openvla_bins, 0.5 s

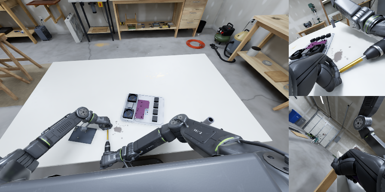R -234 391 585, -56 62 55, -80 -23 -56, 0, tips 29 55 86, 17 32 57, 5 30 59, -7 24 57, -17 24 56. L -246 225 695, 11 80 58, -95 26 -19, 0, tips 15 -35 89, 16 -45 91, 6 -37 53, -9 -36 47, -19 -35 43. Base. Head -6 54. Camera 1453, 0 -59 -81

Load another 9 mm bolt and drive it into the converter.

127 126 129 128 128 128 0 128 128 128 128 128 128 128 128 128 128 128 128 128 128 128 128 128 128 128 128 128 2 128 128 128 128 128 128 128 128 128 128 128 128 128 128 128 128 128 128 128 128
